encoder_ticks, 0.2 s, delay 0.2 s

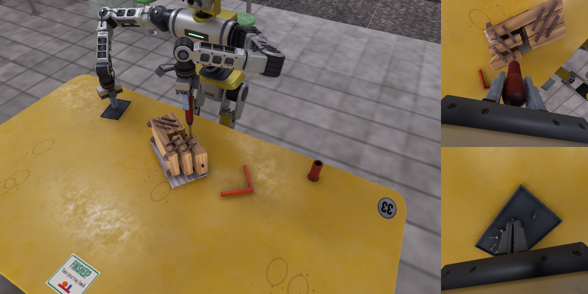R joints 50 82 -81 112 -108 65 149, 325 -387 16, 0 0 -100, -90 43 0, 2. L joints 107 39 -87 98 -75 101 -10, 440 157 318, 1 -1 -100, -94 -34 -1, 34. Torso joints 398. Base. Camera 1148 668 1008, -60 -32 -73, -47 88 0
2619,2977,1131,3321,824,2782,3746,2,3262,2495,1061,3158,1194,3192,1936,34,398,0,0,2048

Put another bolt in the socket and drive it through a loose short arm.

2640,3015,1157,3363,872,2797,3666,0,3272,2492,1069,3152,1203,3203,1936,0,398,0,0,2048
